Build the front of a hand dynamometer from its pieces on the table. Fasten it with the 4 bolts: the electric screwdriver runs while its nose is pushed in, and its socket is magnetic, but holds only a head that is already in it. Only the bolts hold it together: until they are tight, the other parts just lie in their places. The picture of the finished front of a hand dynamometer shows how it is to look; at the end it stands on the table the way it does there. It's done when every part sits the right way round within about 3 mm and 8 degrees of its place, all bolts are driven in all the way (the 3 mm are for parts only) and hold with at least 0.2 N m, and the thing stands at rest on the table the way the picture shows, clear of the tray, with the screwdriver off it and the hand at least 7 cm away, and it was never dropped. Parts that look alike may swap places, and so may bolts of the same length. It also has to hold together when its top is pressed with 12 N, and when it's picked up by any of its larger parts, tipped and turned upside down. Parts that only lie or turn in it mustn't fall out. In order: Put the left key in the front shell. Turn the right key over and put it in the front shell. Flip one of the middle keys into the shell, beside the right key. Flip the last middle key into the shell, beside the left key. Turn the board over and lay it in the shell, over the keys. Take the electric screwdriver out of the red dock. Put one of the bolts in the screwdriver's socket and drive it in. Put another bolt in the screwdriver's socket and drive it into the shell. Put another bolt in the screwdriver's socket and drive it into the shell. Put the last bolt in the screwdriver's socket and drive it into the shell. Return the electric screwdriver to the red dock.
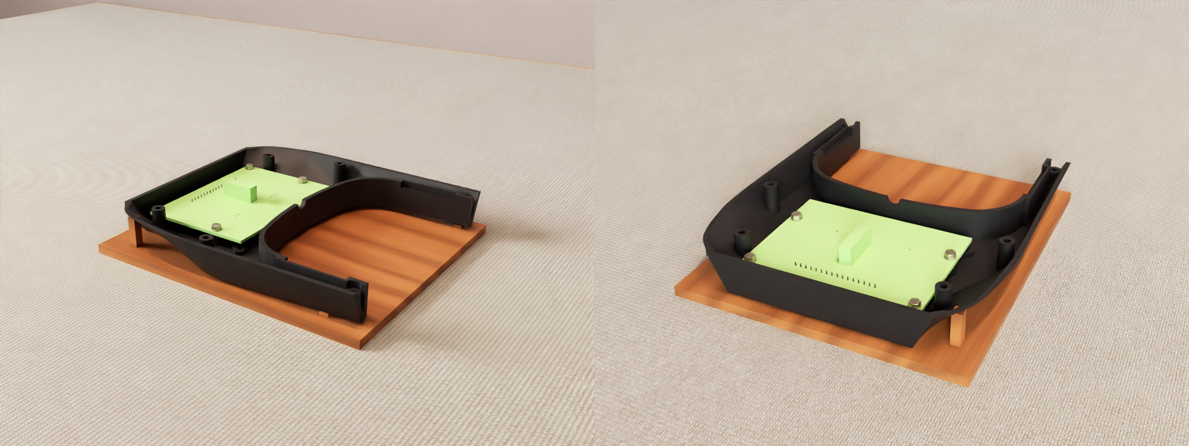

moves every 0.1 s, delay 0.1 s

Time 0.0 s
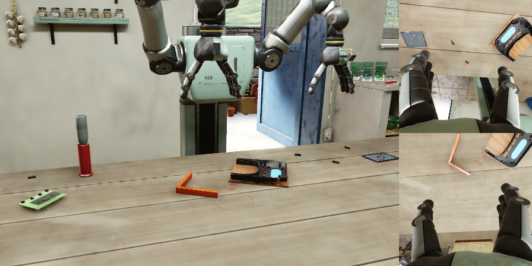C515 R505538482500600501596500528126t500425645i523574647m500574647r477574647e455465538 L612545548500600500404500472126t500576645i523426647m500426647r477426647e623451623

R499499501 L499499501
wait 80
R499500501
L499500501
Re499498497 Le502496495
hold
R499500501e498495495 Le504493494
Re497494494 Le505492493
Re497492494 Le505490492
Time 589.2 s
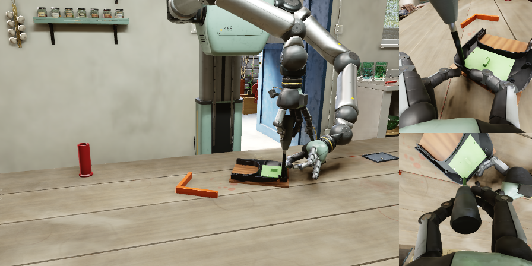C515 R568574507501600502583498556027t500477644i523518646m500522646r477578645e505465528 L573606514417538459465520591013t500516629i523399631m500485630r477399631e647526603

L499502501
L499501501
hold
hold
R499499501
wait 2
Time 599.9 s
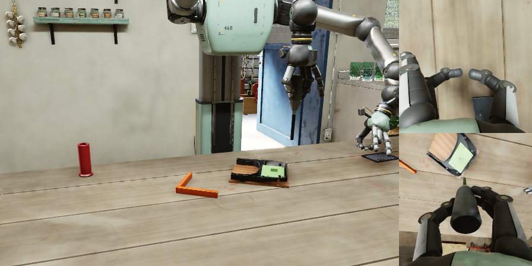C515 R575542509501600502588498548027t500477644i523518646m500522646r477578645e506447532 L652601551455587479485516598010t500515629i523404635m500487630r477397629e675491627

R528499510500512500500 L542501523506503487500e502490498
R522502508500510499500 L539502522506502487500
R514506505500506499500 L530505518505502487500
R506509503500503500500e513507505 L521510515505502489500
R501511502 L511516510504502493500
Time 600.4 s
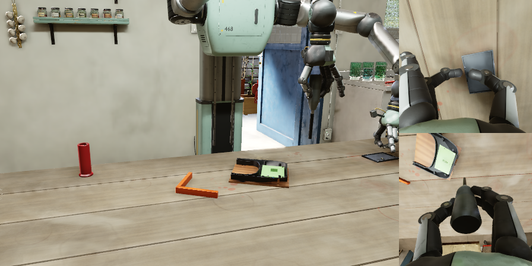C515 R589543512502600502595498530027t500477644i523518646m500522646r477578645e519452536 L675604563476597489492509599010t500515629i523404635m500487630r477397629e676487629

R499510500 L504518505502501496500
R499508501500500499500 L500514502
R499504502 L499508501
R498501502 L498503501
hold
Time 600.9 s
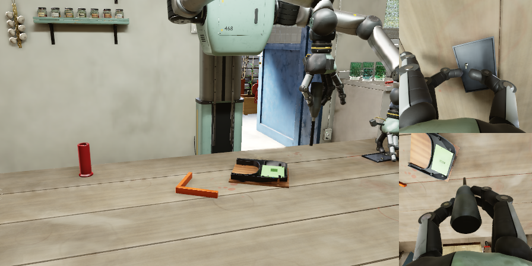C515 R590549512502600502596498529027t500477644i523518646m500522646r477578645e521455536 L678612565483598493494506600010t500515629i523404635m500487630r477397629e675490625

L499499501500500499500
hold
hold
hold
hold
L498498501
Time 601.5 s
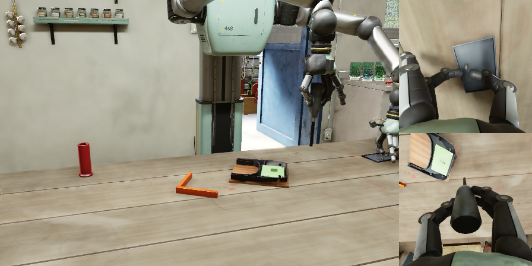C515 R590549512502600502596498529027t500477644i523518646m500522646r477578645e520455536 L678612565483598493494506600010t500515629i523404635m500487630r477397629e675490625

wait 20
L499502500500499500500
L500507500500498500500
L499508500500498500500
L499505500
L498503500
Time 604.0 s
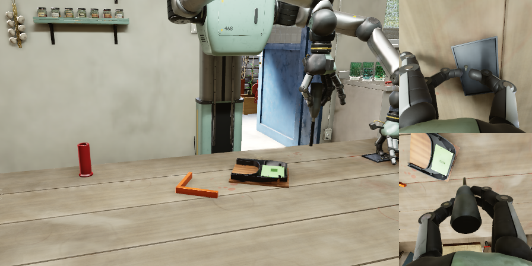C515 R590549512502600502596498529027t500477644i523518646m500522646r477578645e520455536 L678615565483598493492505600010t500515629i523404635m500487630r477397629e674492624

L498502501
hold
Lm500499502
L499501502500500500500
Lm500499503
Lm500498503
hold
Lm500498503
Lt500498500i500493494m500500502
